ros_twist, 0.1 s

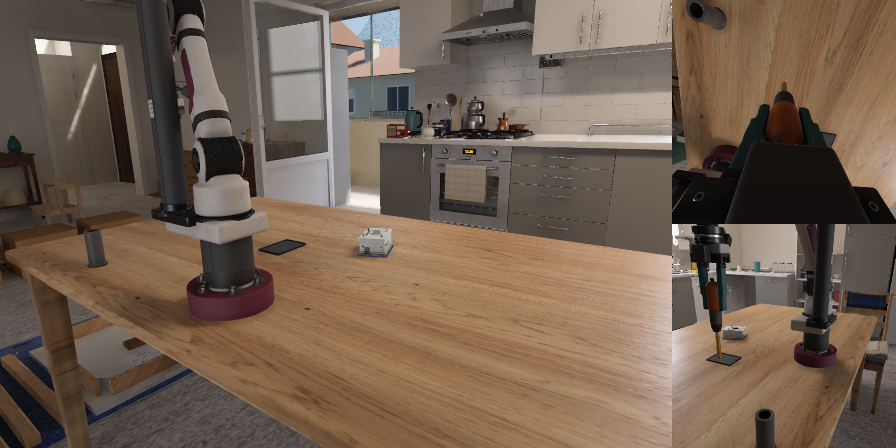R 137 389 276, 0 0 -100, 99 13 0, 34. Camera -507 -701 372, 74 62 -25, 63 -77 -3

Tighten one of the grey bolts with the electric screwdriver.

twist: {linear: {x: 0.131, y: -0.111, z: 0.004}, angular: {x: 0.01, y: -0.04, z: -0.39}}
gripper: {position: 0.025}
